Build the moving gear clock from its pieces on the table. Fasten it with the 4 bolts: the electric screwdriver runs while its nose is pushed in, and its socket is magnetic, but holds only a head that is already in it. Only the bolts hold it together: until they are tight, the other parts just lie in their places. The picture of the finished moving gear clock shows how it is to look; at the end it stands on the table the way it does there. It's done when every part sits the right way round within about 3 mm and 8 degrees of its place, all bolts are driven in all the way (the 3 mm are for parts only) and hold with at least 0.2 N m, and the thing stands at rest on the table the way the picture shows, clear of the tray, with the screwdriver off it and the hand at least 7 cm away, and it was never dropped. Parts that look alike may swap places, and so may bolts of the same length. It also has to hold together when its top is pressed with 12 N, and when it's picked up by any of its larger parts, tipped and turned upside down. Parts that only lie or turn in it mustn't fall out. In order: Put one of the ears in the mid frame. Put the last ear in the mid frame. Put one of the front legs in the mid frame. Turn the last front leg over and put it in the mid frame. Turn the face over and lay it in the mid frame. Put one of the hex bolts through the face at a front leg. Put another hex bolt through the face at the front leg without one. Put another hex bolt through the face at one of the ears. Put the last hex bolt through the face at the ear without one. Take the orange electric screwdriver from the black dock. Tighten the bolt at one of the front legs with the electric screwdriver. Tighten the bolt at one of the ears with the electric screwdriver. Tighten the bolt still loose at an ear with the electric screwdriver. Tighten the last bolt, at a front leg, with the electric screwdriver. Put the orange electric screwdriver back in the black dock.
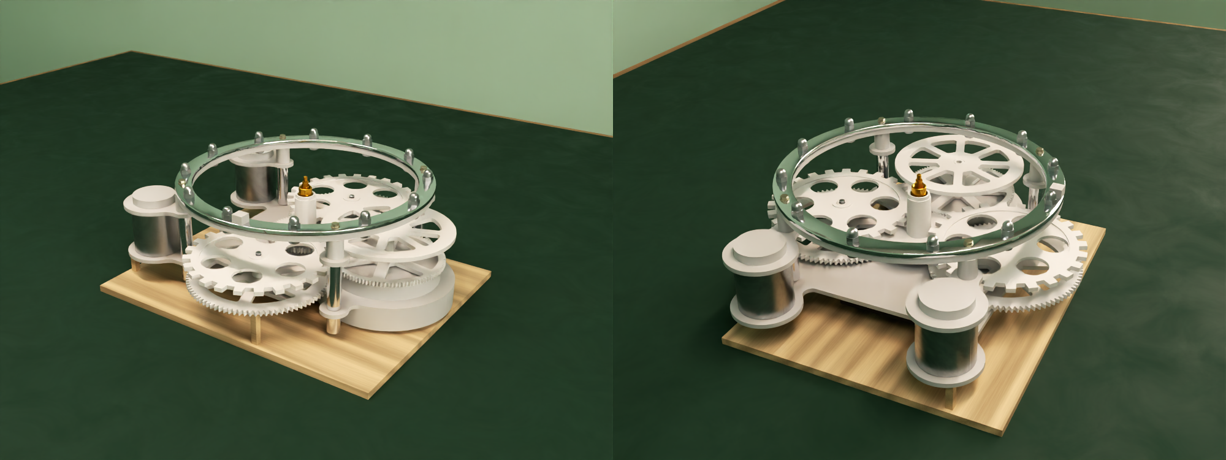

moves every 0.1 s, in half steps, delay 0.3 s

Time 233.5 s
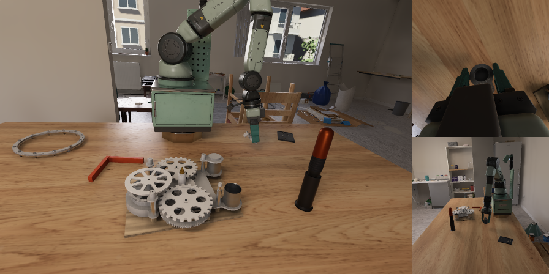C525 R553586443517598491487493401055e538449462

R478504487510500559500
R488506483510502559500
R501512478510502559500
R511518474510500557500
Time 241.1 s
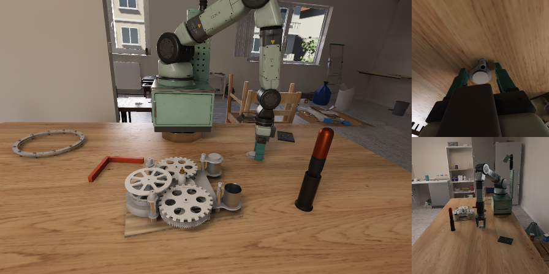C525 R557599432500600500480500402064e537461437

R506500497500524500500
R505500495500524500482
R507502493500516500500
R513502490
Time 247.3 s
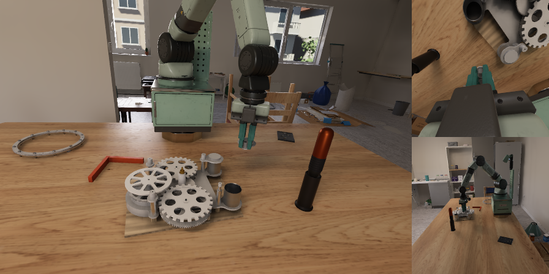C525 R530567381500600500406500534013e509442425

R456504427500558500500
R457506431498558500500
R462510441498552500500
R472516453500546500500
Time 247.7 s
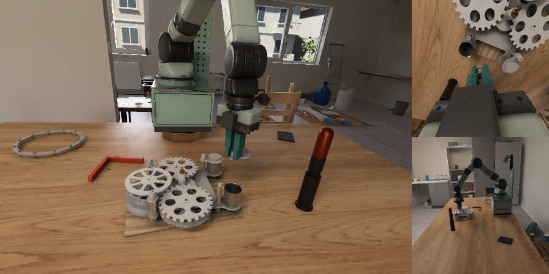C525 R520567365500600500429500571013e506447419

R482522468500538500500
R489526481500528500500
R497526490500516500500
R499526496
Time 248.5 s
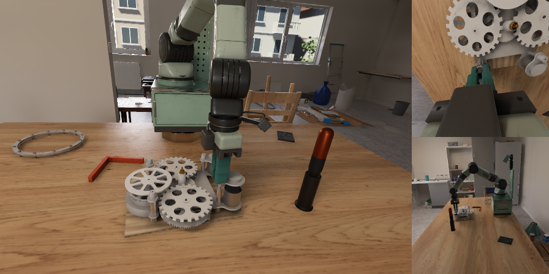C525 R512576352500600500470500595013e507458409

R500500500
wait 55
R502502502
R502506502
R502508502
hold
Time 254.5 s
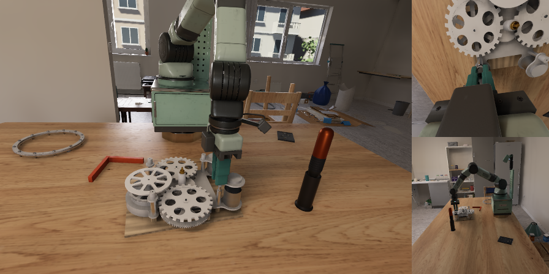C525 R512576352500600500470500595013e507459409

R502502500
hold
hold
hold
hold
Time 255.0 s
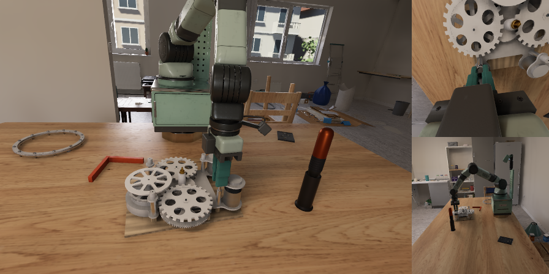C525 R513577352500600500470500595013e507460408

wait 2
R500502502
R500508502
R500512500
R500512500
R500512502
R502512502
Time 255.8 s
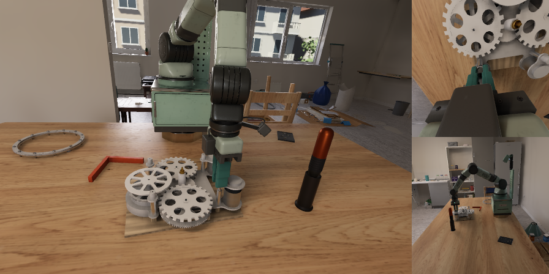C525 R513579352500600500470500595013e507460408

R502512502
R500512502
R500508500
hold
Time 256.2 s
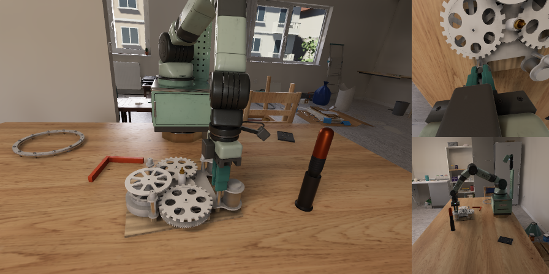C525 R513581352500600500470500595013e508462407

R500504502
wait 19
R500504500500500500514
R500504500500500500513
hold
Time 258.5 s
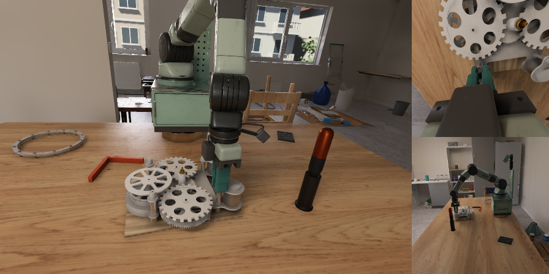C525 R513582352500600500470500595013e508463407

hold
hold
hold
hold
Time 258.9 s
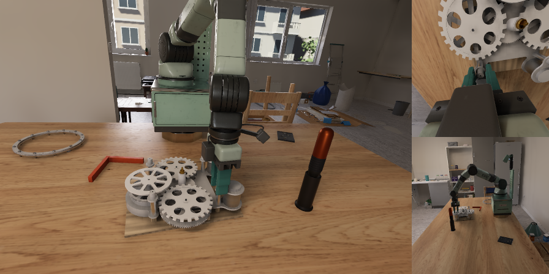C525 R513582352501600500470500595026e508463407

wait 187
R500498500
R502484500
R500466500500500500508
R486456504500502500500
R469456510500506500500
R444460520500506500500
R425468526500506500500
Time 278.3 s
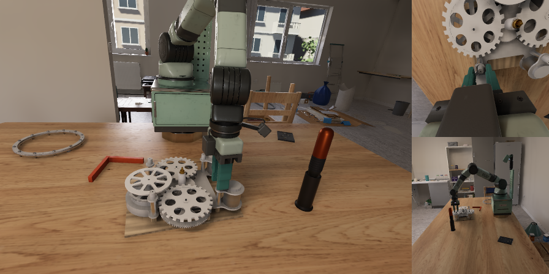C525 R513577352501600500470500595026e507460408

R411474530500508502500
R407480531500508502500
R400484534502506500500
R398486534502506500500
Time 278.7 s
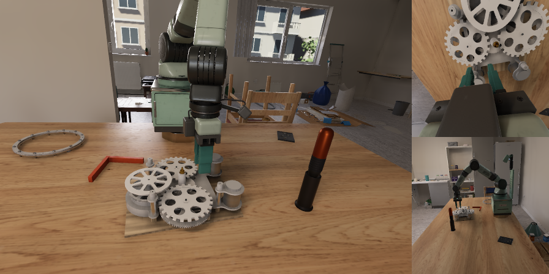C525 R499569357501600500475501597034e501451412

R399488532500506500500
R399488530500506500500
R396492534500508500500
R398494536500506502500
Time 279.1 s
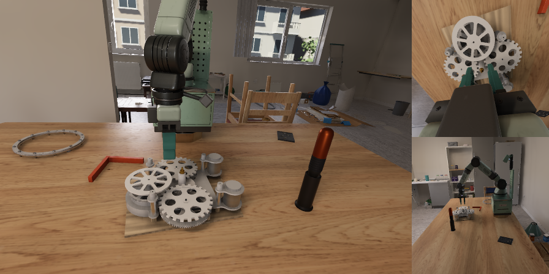C525 R478566364501600500480500598034e489444413

R396498540500506502500
R400500538500506500500
R396500536500508500500
R397500532500506500500
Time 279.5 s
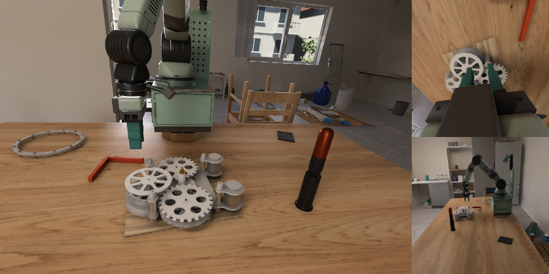C525 R456564372500600500484500599034e476439415

R393506532502506500500
R393510532502506500500
R398510534500506502500
R398510536500506502500
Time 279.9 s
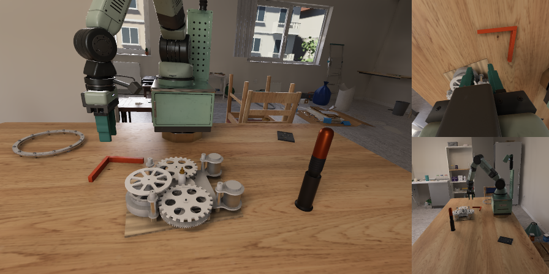C525 R433564379501600500489501599034e462438416

R398510534500506500500
R399510530500506500500
R395514532500508502500e429522511
R397518532500506500500
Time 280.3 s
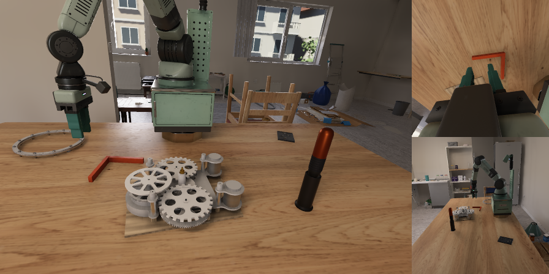C525 R411567387501600500494500600034e448440417

R400520534500506500500
R405522533500506502500
R404524533500508502500
R401528531498508500500
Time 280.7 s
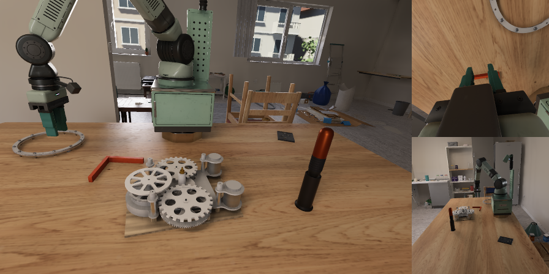C525 R388570394501600500498500600034e432445419

R403536531498506500500
R411544528500506500500
R421552527500506502500
R432554523500506502500
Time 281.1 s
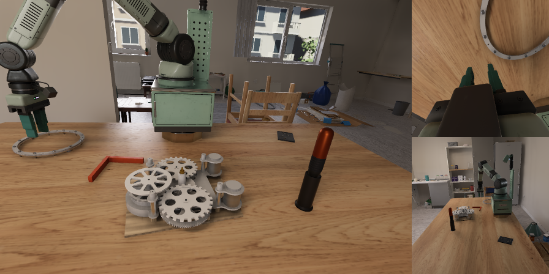C525 R367576401501600500504500600034e418454421

R454554516500506500500
R473550510
R488540504
R496526501
